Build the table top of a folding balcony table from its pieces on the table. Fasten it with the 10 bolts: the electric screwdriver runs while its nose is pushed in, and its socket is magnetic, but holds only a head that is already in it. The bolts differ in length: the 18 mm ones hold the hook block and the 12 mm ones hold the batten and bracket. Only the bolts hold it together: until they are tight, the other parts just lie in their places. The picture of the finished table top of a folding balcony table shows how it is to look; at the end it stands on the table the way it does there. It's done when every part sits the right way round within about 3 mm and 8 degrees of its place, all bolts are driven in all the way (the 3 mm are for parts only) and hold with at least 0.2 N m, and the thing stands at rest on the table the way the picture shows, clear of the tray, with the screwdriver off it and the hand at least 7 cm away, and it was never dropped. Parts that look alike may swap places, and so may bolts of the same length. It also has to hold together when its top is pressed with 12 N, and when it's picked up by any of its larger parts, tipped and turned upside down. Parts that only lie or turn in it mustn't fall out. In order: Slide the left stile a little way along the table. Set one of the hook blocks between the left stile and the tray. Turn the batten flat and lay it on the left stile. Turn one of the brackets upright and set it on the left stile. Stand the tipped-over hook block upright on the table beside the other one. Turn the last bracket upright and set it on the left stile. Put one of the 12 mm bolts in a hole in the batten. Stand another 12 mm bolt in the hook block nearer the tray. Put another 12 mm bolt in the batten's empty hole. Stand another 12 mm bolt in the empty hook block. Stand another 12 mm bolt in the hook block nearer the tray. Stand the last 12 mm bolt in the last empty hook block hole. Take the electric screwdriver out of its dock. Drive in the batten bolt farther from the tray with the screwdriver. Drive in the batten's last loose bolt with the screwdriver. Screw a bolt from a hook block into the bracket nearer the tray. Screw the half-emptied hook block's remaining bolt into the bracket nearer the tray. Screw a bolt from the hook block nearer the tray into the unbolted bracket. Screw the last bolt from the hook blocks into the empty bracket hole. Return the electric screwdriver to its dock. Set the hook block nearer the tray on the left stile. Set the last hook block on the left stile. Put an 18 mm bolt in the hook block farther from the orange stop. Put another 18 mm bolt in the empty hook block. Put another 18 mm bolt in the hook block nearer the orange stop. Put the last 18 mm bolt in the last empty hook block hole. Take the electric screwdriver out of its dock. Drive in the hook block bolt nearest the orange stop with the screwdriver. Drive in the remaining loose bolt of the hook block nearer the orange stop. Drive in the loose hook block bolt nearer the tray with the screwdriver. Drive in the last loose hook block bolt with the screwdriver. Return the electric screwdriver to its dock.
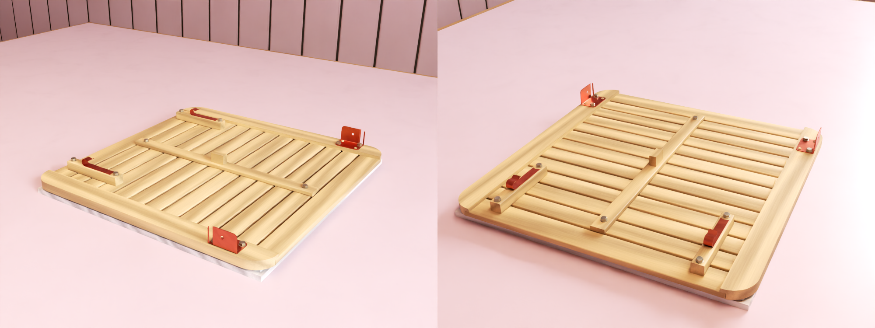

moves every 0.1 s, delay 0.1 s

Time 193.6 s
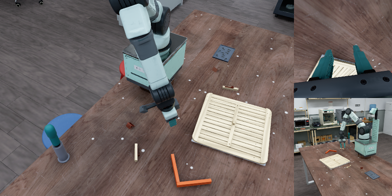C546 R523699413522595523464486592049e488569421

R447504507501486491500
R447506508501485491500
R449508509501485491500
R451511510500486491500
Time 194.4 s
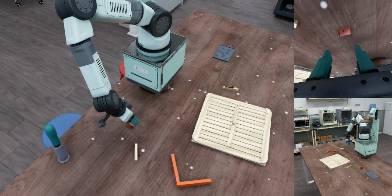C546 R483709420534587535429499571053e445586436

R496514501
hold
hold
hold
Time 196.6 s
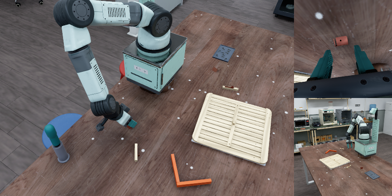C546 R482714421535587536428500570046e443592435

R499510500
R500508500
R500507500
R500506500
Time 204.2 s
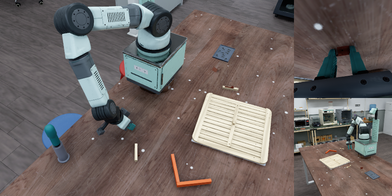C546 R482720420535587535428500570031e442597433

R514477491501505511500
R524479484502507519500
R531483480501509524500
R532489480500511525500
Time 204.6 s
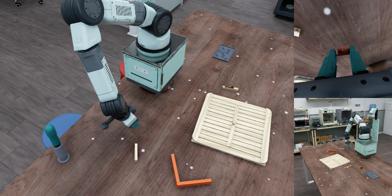C546 R487711416522591535435487575031e456584427

R534492478499512526500
R533495478498511526500
R534496478497511527500
R535497478495511527500
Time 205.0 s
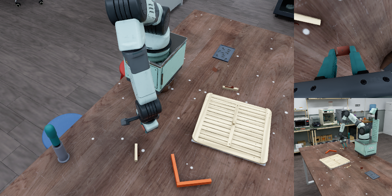C546 R501707407492594533457467584031e491576415

R534498479494511526500
R534499478493511526500
R535500477492510526500
R535501477491510526500
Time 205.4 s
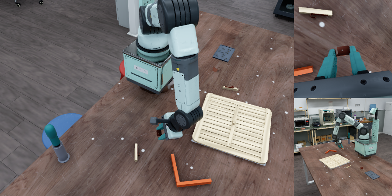C546 R516706397461587530487463592031e526580412

R535503477490509526500
R535505478489508526500
R533507479488507525500
R531510481488506522500
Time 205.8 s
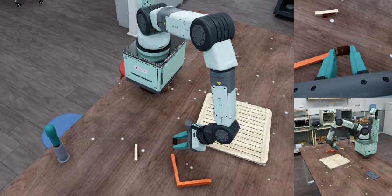C546 R531707387434570526512477596031e552598413

R527514484490505519500
R519516487492503515500
R511518493495501509500
R503516497498500503500
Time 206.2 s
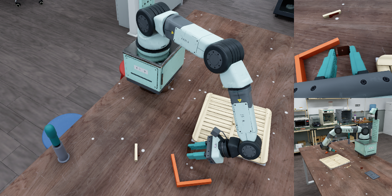C546 R543712380417552522524497597031e565622417

R500510499
hold
hold
hold
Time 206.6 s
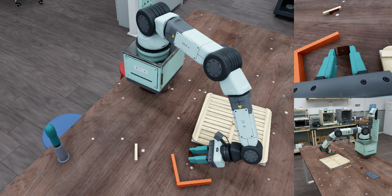C546 R544716379416550521524500597031e565629417

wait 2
R500502500
R499504500500501500500
R499505500
R500504500
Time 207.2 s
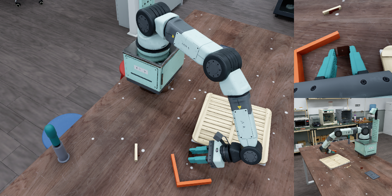C546 R544717379416550522525499597031e565630417

R500504500
R500504500
R500500500
hold
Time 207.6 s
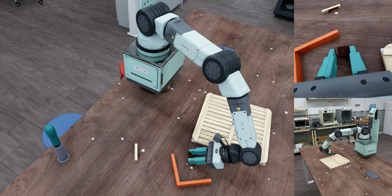C546 R544718379416550522525500597031e565632417

hold
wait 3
R500500500500500500514
R500500500500500500511
hold
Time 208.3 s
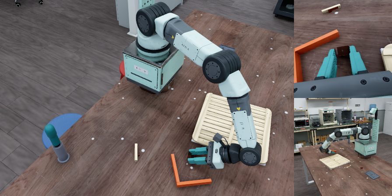C546 R544718379416550522525499597031e565631417

hold
hold
hold
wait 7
R500497500499500496500
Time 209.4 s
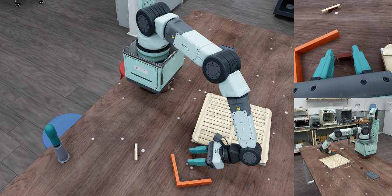C546 R544718379416550522525499597042e565631417

R500494500498500491500
R500494499496500483500
R500497500494500476500
R501499500492501471500
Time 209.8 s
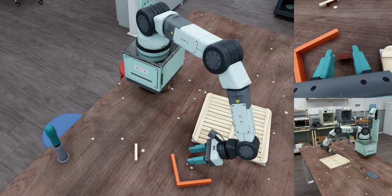C546 R543716379427566519524499597042e563619416

R502501500492501469500
R502502500492500468500
R503503500493500469500
R503503499493500472500
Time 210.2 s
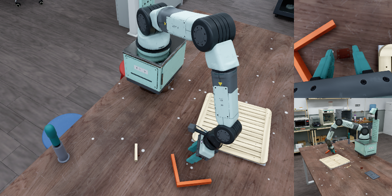C546 R544717380464593509525500597042e550595413

R503503498494500476500
R502504499495500481500
R501506499496500487500
R501505500498500493500
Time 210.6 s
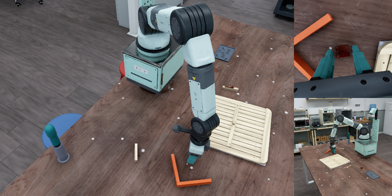C546 R545719379495600501525500597042e532587410

hold
R500501500500500499500
hold
hold
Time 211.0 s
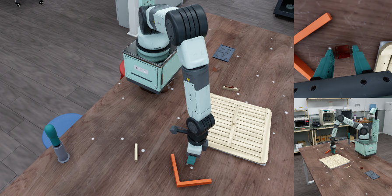C546 R545720379500600500524500597042e528587409

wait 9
R500501500501501500500
R499503499501502500500
R499504499
R500502500500501500460
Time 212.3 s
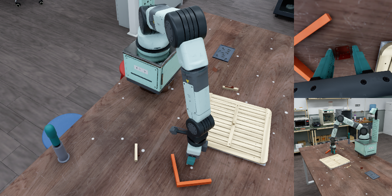C546 R545721379500600501526499597042e527588408

R500501500500501500460
R500500500500500500460
hold
R500500500500500500490
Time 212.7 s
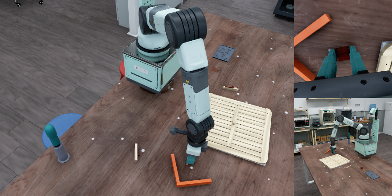C546 R545721379500600501527499596031e528588408

R500500500500500500490
R500500500500500500490
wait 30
R500496500
R501486500
R508477503
R521472511500501500500
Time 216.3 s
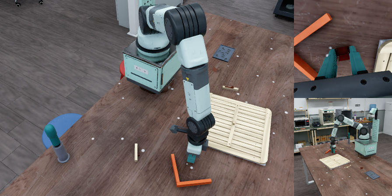C546 R546717379500600501527499596031e527586409

R534473518
R541479522500502500500
R544485525
R547487526500502500500
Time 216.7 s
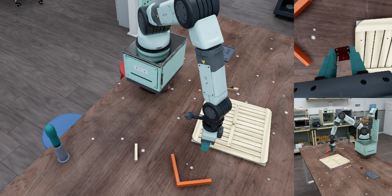C546 R561707387500600500529500596031e535577417

R548490527501502500500
R547492526501502500500
R547494526500502500500
R546495526
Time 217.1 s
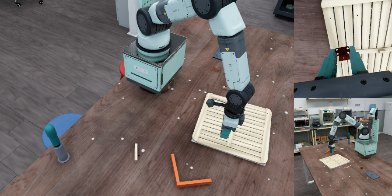C546 R582703398500600501532499595031e549574425

R547497526500501499500
R548499526500502499500
R549500526500502500500
R549500526500502500500
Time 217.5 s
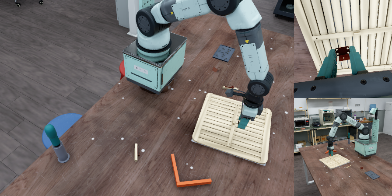C546 R602702410500600501534499594031e561576434

R548501525500502500500
R547504524500502500500
R547507525500502499500
R546510525
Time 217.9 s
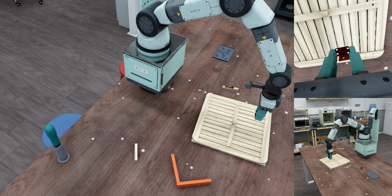C546 R624703420500600501537500593031e574582443

R540513522500501500500
R534517519
R525519514500501500500
R514519507500501499500
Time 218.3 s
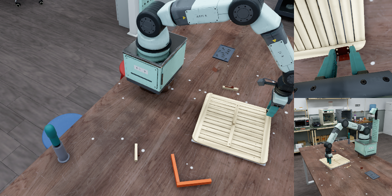C546 R640709429499600501539500592031e584593449

R505515502
R501508500
R500502500
hold
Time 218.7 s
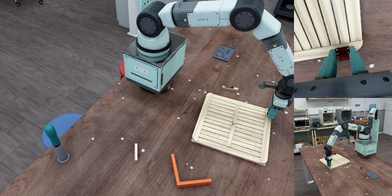C546 R642714431500600501539499592031e587599450

hold
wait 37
R500502500499501499500
R500503501498502498500
R500504501
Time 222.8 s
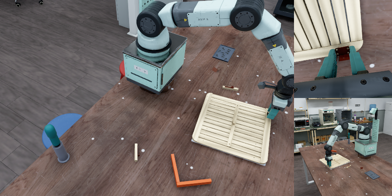C546 R642715431501600500540500592031e587599451

R501504501
R500504501
R500503500500500499500
hold
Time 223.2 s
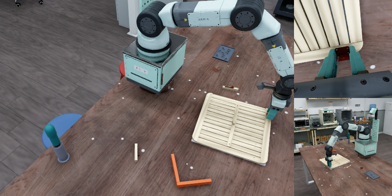C546 R642716431502600499541500591031e587600451

R500502500
R500502500
hold
R500500500
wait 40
R500500500500500500514
R500500500500500500511
